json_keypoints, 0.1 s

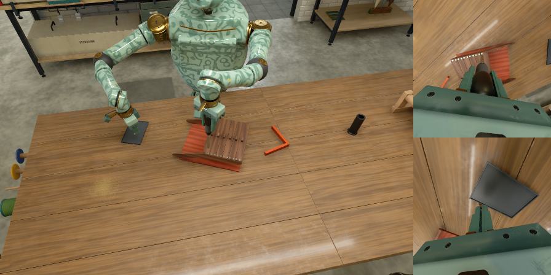R 525 -293 59, -3 19 -98, -78 -62 -10, 2. L 631 54 256, 1 -1 -100, -57 -82 0, 34. Base. Camera 1370 120 1068, -64 -6 -77, -10 99 0
{"right": {"points": [527.7, -315.8, 176.9, 533.2, -286.5, 60.1, 515.8, -300.4, 57.9]}, "left": {"points": [630.4, 55.0, 375.6, 615.8, 31.6, 255.7, 646.5, 76.0, 255.4]}, "base": [0.0, 0.0, 0.000]}

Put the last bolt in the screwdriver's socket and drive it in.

{"right": {"points": [525.2, -323.4, 184.6, 526.1, -278.2, 72.8, 513.3, -298.7, 67.2]}, "left": {"points": [630.1, 55.0, 376.6, 625.2, 45.7, 256.6, 636.6, 62.1, 256.6]}, "base": [0.1, 0.0, 0.000]}
